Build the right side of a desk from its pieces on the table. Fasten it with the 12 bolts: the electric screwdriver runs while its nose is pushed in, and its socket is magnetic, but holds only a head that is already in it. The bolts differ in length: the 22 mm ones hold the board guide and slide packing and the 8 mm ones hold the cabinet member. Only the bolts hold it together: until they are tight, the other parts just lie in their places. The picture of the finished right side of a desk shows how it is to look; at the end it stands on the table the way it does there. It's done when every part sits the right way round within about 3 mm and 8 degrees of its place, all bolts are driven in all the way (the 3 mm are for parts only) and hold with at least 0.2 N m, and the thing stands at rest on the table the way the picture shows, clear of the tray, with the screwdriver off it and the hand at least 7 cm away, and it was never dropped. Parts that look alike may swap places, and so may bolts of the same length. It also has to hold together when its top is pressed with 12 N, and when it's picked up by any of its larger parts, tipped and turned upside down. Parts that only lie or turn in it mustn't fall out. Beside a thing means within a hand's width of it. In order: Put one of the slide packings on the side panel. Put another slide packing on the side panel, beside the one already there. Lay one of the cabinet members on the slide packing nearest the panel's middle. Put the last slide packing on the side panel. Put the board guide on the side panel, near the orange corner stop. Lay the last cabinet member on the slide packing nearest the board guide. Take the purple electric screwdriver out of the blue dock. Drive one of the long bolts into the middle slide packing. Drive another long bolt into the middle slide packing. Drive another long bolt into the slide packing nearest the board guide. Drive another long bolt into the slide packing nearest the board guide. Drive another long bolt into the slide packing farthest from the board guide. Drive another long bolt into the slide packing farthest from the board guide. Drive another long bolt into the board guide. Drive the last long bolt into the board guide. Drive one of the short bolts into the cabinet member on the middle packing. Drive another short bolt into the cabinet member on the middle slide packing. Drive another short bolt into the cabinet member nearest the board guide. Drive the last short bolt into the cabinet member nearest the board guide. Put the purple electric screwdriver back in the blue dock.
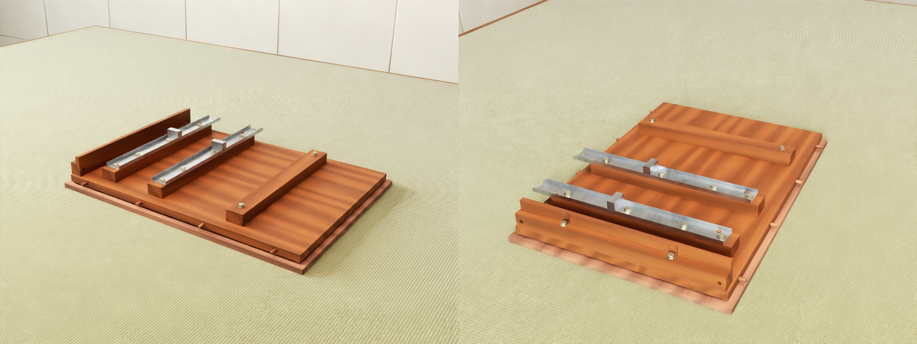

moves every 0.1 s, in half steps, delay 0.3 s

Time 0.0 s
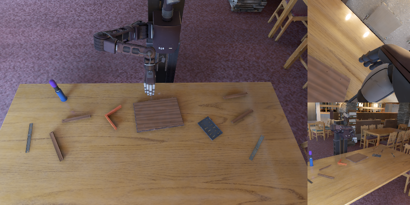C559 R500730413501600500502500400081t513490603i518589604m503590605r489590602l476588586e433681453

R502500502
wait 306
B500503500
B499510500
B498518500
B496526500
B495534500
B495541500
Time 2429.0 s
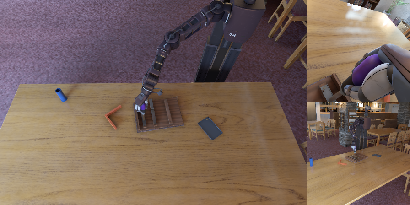C559 R486756390510598486422499438021t514522604i519554604m506557604r492536547l482535543e528693469

hold
hold
R502524500502502500500
hold
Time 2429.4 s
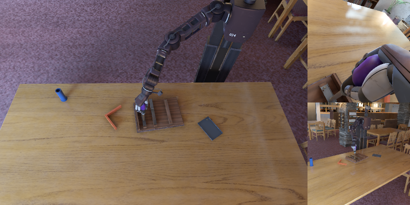C559 R486756390510598486422499438021t516522604i519554604m505556604r492536547l482535543e529693468

hold
hold
R500524500
hold
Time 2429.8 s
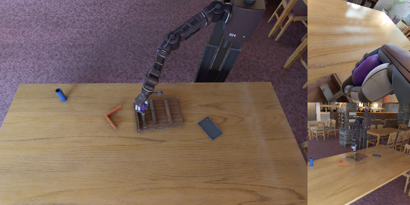C559 R486756390510598485421499438021t516522604i519554604m505556604r492536547l482535543e529693468

R504524500502502502500
hold
hold
hold
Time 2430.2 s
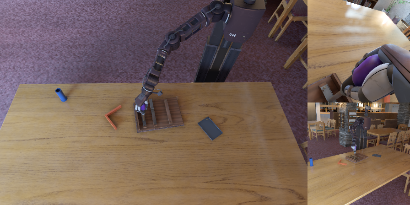C559 R486756390510598486421499438021t516522604i519554604m505556604r492536547l482535543e529693468

R502524500
hold
R500524500502502500500
hold
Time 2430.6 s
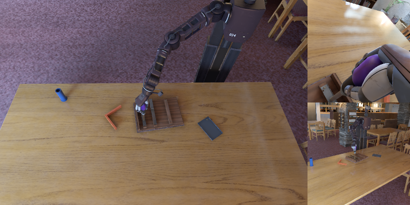C559 R486756390509598485421499439021t516522604i519554604m505556604r492536547l482535543e528693469

hold
R502524500
hold
hold
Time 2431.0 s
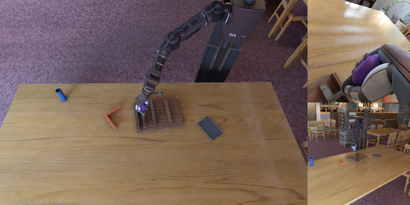C559 R486756390509598485420499440021t516522604i519554604m505556604r492536547l482535543e529693468

hold
R502524502502502500500
hold
R498504498500500500500t505530488
